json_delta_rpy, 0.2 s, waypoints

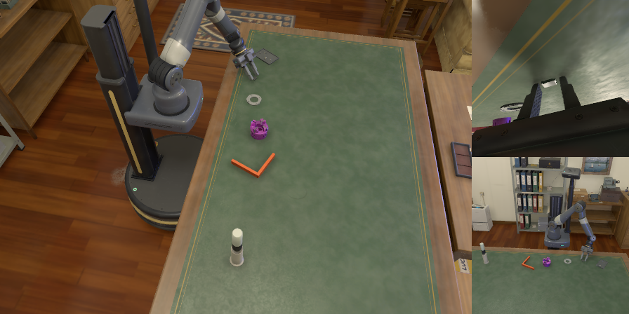R 386 299 16, 56 -32 -77, 50 87 0, 33. Base. Camera 552 -1079 1205, -11 58 -80, 98 19 0

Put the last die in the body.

{"arm": {"position": {"x": -0.8, "y": 0.6, "z": -0.6}, "grip": 0.00}}
